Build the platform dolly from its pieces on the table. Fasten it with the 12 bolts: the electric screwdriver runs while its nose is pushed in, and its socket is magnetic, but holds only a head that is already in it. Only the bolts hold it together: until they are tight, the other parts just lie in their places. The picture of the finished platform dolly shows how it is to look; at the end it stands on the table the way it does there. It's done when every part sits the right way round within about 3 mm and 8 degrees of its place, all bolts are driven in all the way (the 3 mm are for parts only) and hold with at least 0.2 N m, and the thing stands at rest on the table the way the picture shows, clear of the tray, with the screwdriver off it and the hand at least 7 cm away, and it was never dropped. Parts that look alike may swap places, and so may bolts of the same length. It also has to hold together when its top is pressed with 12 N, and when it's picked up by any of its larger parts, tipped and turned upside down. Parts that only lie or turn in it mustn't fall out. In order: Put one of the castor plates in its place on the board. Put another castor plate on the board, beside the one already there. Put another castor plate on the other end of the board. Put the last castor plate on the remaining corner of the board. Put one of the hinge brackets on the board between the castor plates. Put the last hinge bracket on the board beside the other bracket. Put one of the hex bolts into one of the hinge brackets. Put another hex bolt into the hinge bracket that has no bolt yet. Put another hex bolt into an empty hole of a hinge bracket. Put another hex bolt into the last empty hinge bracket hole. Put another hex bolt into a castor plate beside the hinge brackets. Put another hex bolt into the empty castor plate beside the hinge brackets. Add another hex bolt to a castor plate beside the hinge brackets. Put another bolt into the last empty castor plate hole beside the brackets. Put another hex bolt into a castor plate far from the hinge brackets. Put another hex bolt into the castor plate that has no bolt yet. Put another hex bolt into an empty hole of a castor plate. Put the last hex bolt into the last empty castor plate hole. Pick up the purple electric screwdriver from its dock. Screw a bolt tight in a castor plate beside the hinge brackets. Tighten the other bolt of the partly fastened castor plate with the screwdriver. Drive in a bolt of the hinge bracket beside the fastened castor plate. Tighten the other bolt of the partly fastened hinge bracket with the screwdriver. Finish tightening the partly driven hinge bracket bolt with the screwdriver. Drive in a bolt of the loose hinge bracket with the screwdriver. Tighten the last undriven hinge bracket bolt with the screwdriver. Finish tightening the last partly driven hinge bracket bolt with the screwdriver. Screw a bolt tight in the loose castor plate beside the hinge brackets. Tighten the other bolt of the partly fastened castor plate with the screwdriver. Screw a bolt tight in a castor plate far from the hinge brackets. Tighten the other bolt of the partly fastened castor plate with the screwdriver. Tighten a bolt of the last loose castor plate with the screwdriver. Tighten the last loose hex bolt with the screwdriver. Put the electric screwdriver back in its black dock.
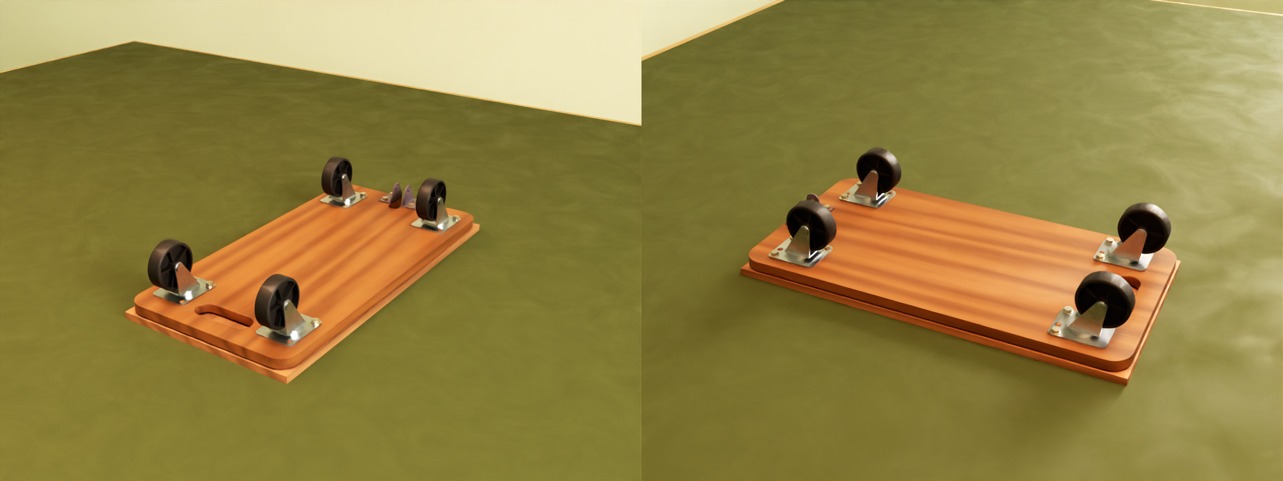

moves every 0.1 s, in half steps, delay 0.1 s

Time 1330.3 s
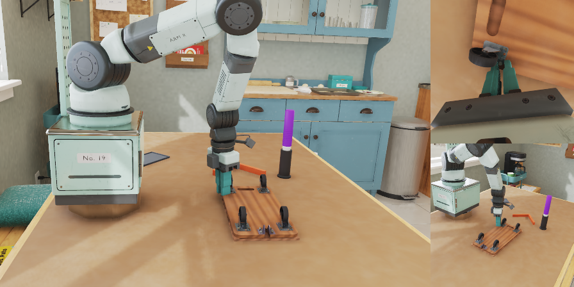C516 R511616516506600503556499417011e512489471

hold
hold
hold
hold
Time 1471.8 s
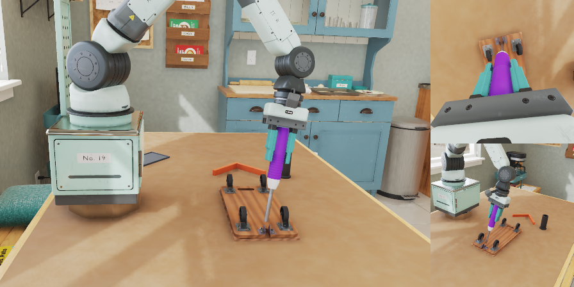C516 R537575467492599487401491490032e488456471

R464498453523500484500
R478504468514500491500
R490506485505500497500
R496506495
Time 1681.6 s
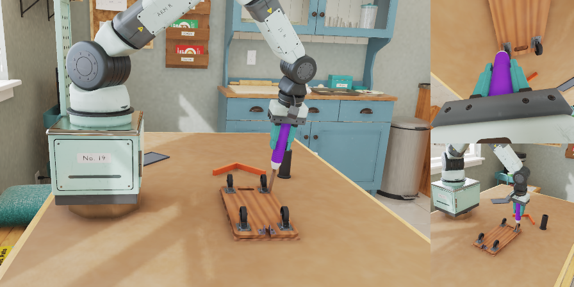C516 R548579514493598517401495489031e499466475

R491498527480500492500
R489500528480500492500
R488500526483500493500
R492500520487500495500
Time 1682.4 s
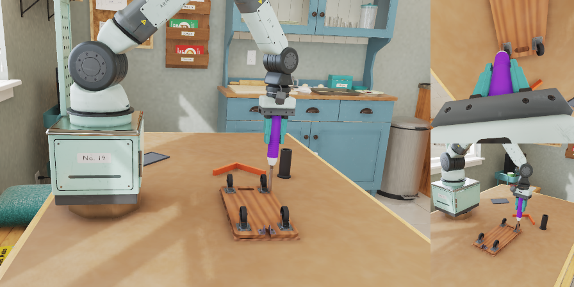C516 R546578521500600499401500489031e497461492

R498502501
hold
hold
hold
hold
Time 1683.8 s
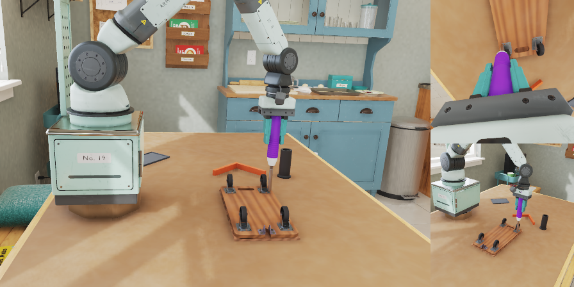C516 R546578521500600499401500489031e497461492

hold
hold
R500506500
hold
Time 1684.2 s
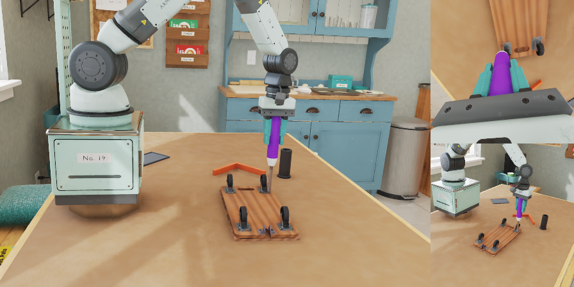C516 R546578521499600499401499489031e497461492

hold
hold
hold
hold
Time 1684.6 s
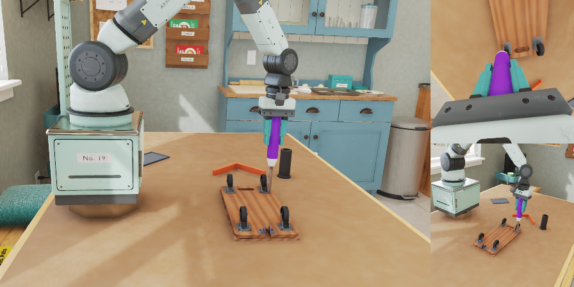C516 R546579521499600499401499489031e497462492

hold
hold
hold
hold
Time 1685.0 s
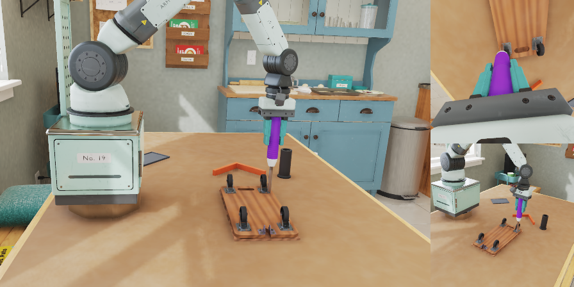C516 R546579521499600499401499489031e497462492

hold
hold
R500504500
hold
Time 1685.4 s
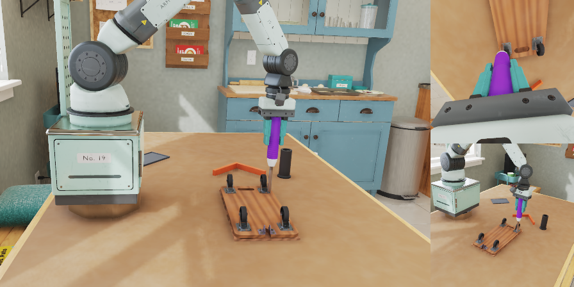C516 R546579521499600499401499489031e497462492

hold
R500504500
R500506500
hold
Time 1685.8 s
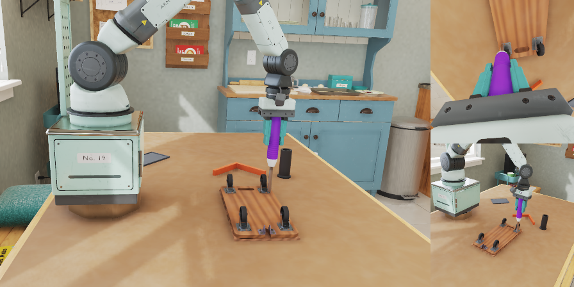C516 R546579521499600499401499489031e497462492

hold
hold
hold
hold
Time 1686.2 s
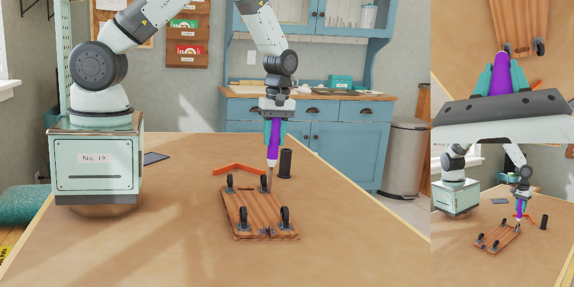C516 R546579521499600499401499489031e497462492

hold
hold
R500506500
hold
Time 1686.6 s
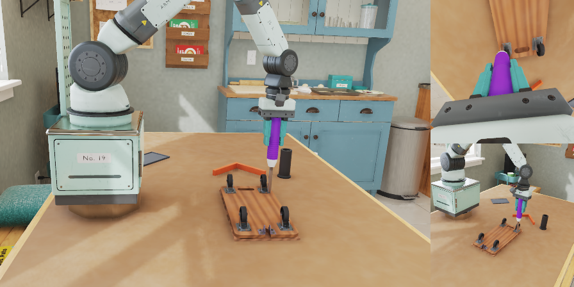C516 R546579521499600499401499489031e497462492

R500504500
hold
hold
hold
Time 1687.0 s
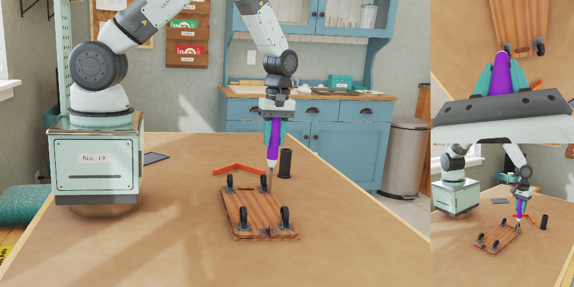C516 R546579521499600499401499489031e498462492

R500506500
hold
R499504498
hold
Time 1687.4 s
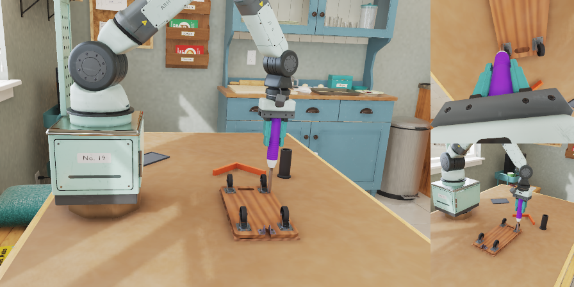C516 R546580521500600499401500489031e498462492

hold
R500506500
hold
hold
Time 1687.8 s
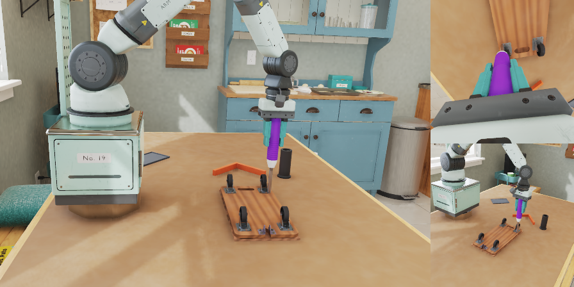C516 R546580521500600499401499489031e498462492

hold
hold
hold
hold
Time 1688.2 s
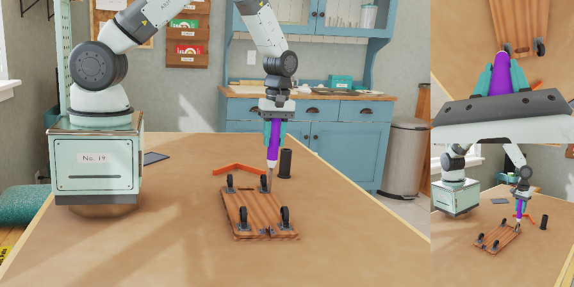C516 R546580521499600499401499489031e498462492

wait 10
R508502498502500508500
R521500497503500516500
R527502496504502522500
R529504495504502522500
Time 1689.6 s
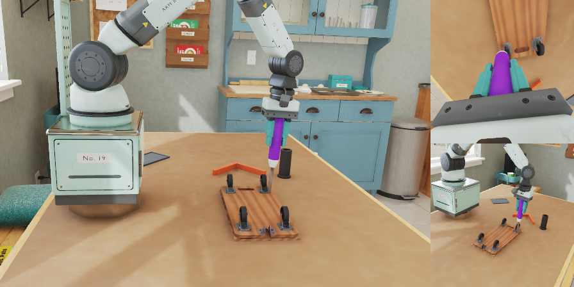C516 R549579521491600500401492489031e502467489

R530504497504500522500
R528506498503500521500
R528506498504500518500
R525506497503500516500
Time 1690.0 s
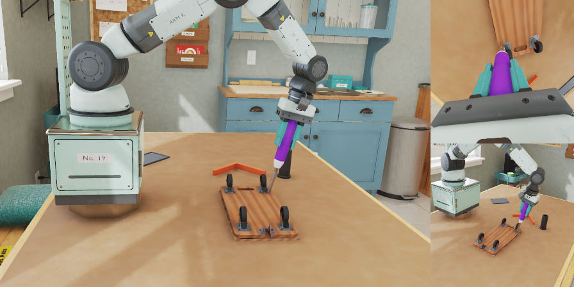C516 R555580520473596503404473489031e510479488

R525506497503500516500
R523506498502500514500
R519504498503500512500
R517500498503500512500
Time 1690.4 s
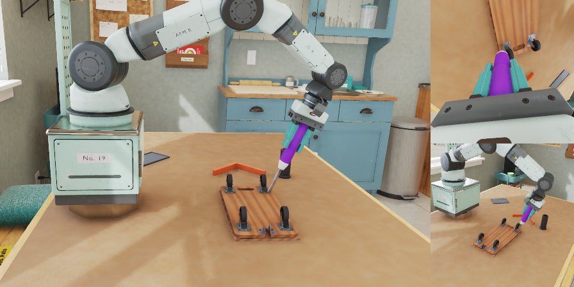C516 R560582519461592505408462488031e515490489

R513496498503500510500
R508494498501500506500
hold
hold
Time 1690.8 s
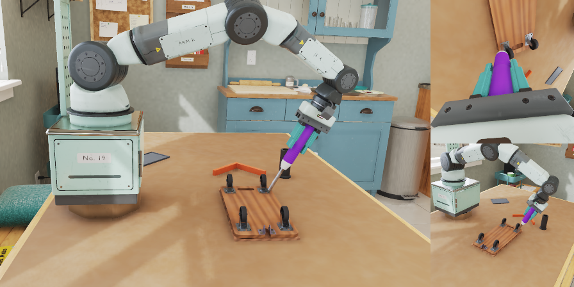C516 R562581519457590506410458488031e517494489

hold
hold
R500498500501500502500
hold
hold
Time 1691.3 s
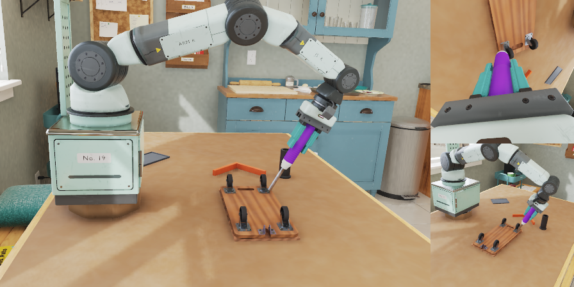C516 R561581519456590506411457487031e517495489

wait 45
R501484502
R501462502500502500500
R503436505497504499500
R505416511495508498500
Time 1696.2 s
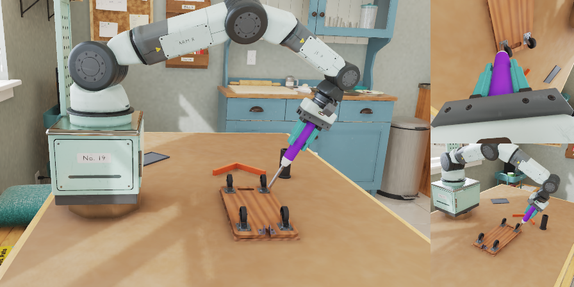C516 R562576519457590506410457488031e516491490

R507402519491514495500
R508402525488518494500
R508402534486524494500
R511402541482530491500
